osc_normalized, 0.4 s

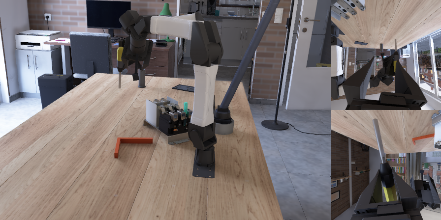R 464 -150 973, 33 83 -45, -94 28 -18, 30. L 363 21 1009, 20 -78 -59, 98 12 18, 57. Camera 65 1336 1302, 12 -94 -33, -99 -14 3

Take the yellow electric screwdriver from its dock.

[-0.306, 0.423, -0.051, -0.086, -0.022, 0.344, 0.46, 0.000, 0.000, 0.000, 0.000, 0.000, 0.000, -0.51]
